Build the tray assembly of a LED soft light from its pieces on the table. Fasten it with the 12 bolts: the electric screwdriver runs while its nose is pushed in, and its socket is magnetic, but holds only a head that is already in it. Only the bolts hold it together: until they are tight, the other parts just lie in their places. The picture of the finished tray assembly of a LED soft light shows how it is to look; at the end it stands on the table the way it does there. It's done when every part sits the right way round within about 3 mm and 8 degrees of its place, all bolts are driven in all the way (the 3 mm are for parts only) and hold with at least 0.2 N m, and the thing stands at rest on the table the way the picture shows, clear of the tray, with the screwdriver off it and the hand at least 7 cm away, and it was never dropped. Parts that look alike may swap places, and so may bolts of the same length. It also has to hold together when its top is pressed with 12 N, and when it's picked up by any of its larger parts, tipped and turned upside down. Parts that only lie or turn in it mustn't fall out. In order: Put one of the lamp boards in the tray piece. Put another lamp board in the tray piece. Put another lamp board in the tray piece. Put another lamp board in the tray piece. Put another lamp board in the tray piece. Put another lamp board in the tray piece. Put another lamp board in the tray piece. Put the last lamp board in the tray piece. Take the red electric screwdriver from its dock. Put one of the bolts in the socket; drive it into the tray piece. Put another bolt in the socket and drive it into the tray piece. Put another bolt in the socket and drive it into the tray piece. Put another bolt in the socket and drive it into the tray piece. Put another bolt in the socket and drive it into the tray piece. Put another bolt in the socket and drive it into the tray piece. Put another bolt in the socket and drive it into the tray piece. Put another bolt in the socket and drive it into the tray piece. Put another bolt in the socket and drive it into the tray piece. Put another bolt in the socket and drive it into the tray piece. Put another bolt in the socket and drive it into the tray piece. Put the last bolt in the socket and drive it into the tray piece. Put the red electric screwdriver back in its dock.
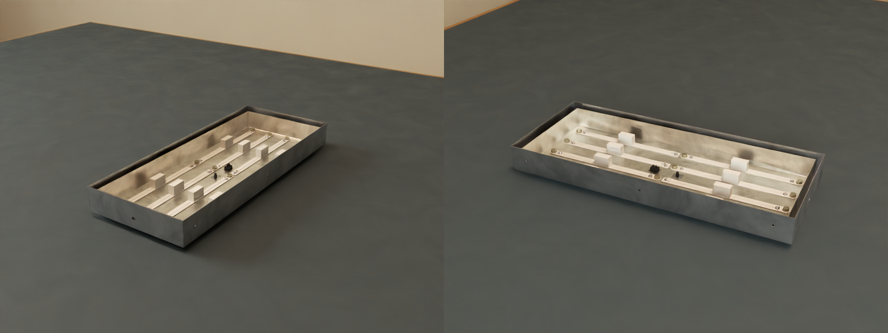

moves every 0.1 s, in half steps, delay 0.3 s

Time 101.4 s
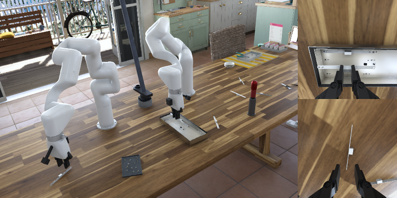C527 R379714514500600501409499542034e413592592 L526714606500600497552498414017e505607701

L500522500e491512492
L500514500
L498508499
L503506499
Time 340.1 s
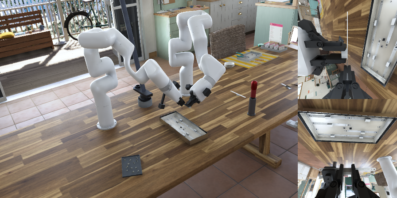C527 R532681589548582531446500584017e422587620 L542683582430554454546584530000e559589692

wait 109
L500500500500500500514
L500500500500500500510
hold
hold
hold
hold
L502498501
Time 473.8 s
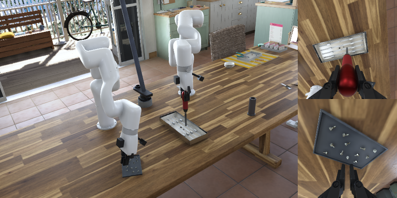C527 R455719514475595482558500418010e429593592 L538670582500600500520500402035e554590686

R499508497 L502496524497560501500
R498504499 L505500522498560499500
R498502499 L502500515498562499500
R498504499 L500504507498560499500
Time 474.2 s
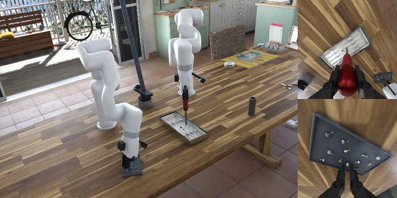C527 R455723514475595482558500418010e430594590 L538670585499600498483498401035e554589690

L499504497500558500500
R498504499500500500495 L498504487501558498500
L496508479501560498500
R498500499 L497512477501560498500
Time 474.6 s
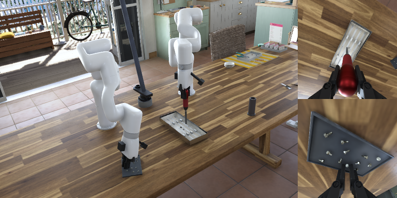C527 R455723514475595482558500419010e430594589 L539671589499600497437497423035e554588694

R497496501 L499512474501562498500
R497490501 L497510477500558500500
R501486498 L498510485500554500500
R500490500 L498508492500546500500
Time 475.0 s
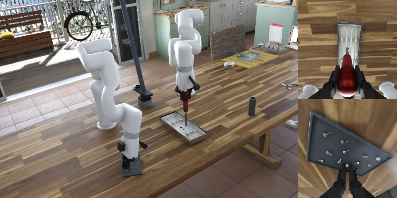C527 R455723514475595482558500419006e430594589 L539673584499600499409499459035e555590687

L499510497500534500500
R500498500 L500508500500518500500
L499506502500508500500
L497504501
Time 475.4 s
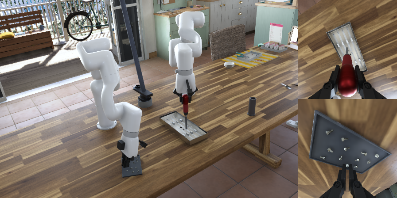C527 R455721514475595482558500419006e430594591 L538676581499600500400499493035e555591685

hold
L500498500
hold
hold
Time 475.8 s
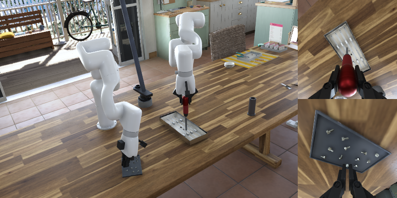C527 R455721514475595482558500418006e430593591 L538677581499600500400499501035e555591684

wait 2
L500500500
hold
L500502500
L500504500
L500504500
L500504500
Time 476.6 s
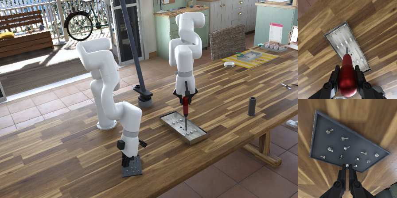C527 R455721514475595482558500419006e430593591 L538678581499600500400499501035e555591684

L500502500
L500504500
L500504500
L499504502
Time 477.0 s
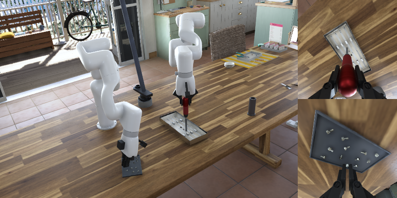C527 R455721514475595482558500419006e430593591 L538679581499600500400499501035e555591684

L499504502
L500498500
hold
hold
hold
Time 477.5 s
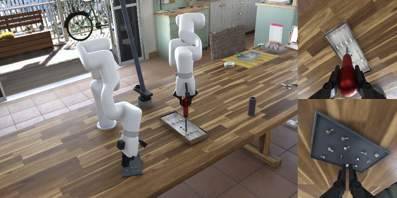C527 R455721514475595482558500419006e430593591 L538680581499600500400499501035e555591684

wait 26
R497500501
R491500499 L498492499
R479500499 L498482499
R463500499 L498466499
R455502497 L500456500
R461506495 L500452500
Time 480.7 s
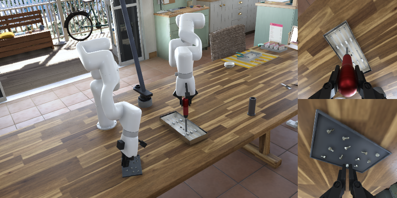C527 R453721514475595482558500419006e429593591 L538679581499600500400499501035e555591684

R473510498 L500458500
R484512500 L501468498
R495510501 L501482498
R501508503 L500492500
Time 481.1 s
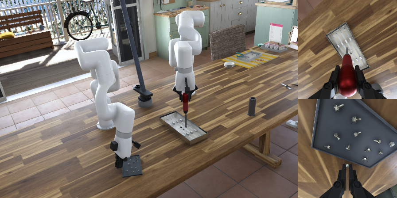C527 R445722513475595482558500419006e427593591 L538670581499600500400499501035e555590686

R500504500500500500503
L500498500
hold
hold
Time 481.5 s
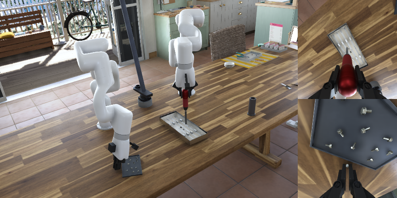C527 R444724514475595482558500418006e427593590 L538667581499600500400499501035e555590686

hold
R501494498
R501488498502500497500
R498478496506500490500
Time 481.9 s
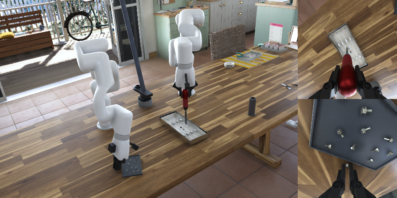C527 R444724513475595482558500419008e427593590 L538667581499600500400499501035e555590686

R493476496512500484500
R493478496512500484500
R498484499510500487500
hold
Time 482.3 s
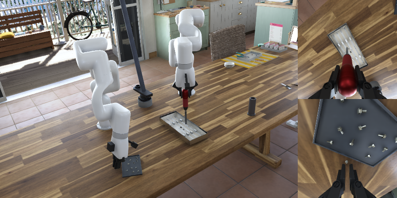C527 R443720513479597485558500418009e426592592 L538667581499600500400499501035e555590686

R498498499502500497500
hold
hold
hold
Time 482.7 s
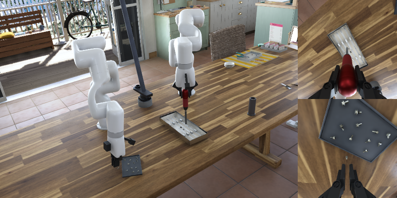C527 R443718513487599491558500419009e424592594 L538667581499600500400499501035e555590686

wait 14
R500504500
R498510499500498500500
R498520499500496500500
R497526498500494500500
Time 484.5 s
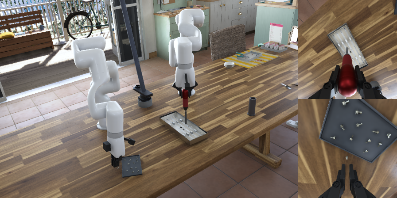C527 R443718513487599491558500419009e423592593 L538667581499600500400499501035e555590686

R496526500
R497516498
R498510499
R498506499
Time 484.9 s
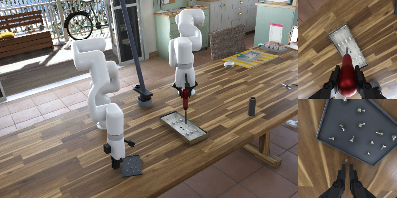C527 R443722512488599491560501420009e424593590 L538667581499600500400499501035e555590686

R498504499
R500504500
R499504502
hold
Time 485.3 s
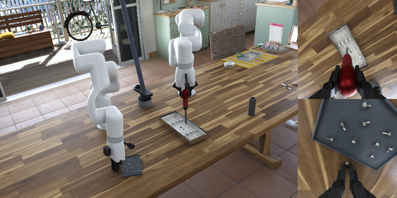C527 R442724512488599491561500421008e424594588 L538667581499600500400499501035e555590686

hold
hold
hold
hold
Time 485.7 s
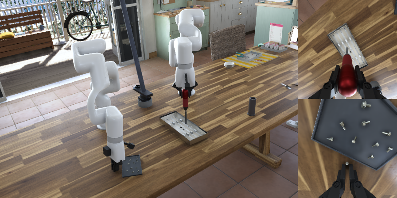C527 R442724512488599491561500421008e424594589 L538667581499600500400499501035e555590686

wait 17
R499504502499500502495
hold
hold
R500504500500500500493
hold
hold
R502502501
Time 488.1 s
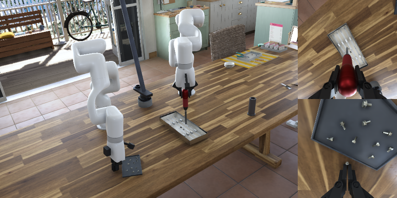C527 R442724512487599490561500420002e424594589 L538667581499600500400499501035e555590686

R500496500
R503488502501500498500
R510478506500502496500
R519472516502502492500
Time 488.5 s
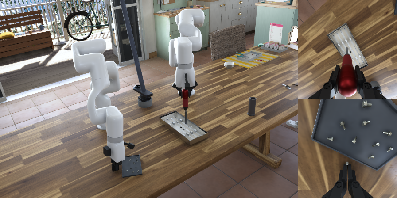C527 R442724512487599490561500420002e424594589 L538667581499600500400499501035e555590686

R531468535505506487500
R543464549507510481500
R556462566508514475500
R561466581509516470500
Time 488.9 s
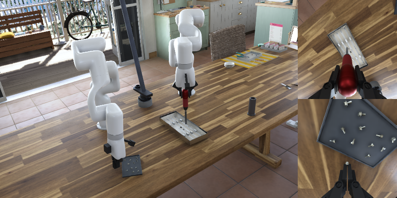C527 R445720515492599492559498420002e423591595 L538667581499600500400499501035e555590686

R569468588511516467500
R571474584514516469500
R576482579516516465500
R583496571519512465500
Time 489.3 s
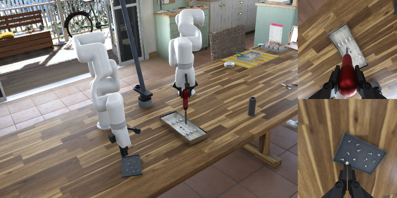C527 R457712530510599497550492414002e422587611 L538667581499600500400499501035e555590686

R583510559521508461500
R589518554522506460500
R588524548521506461500
R585524544520504463500
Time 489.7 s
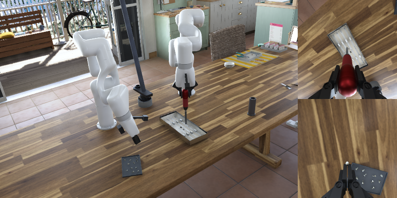C527 R474709546535593507538492408002e421587616 L538667581499600500400499501035e555590686

R572522539520504467500
R557516530515504474500
R539506521510502483500
R521502515505502491500
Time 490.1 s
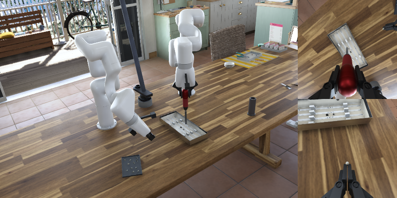C527 R492714557559578519533497406001e426589605 L538667581499600500400499501035e555590686

R509500508503502495500
R501500503501500498500
hold
hold
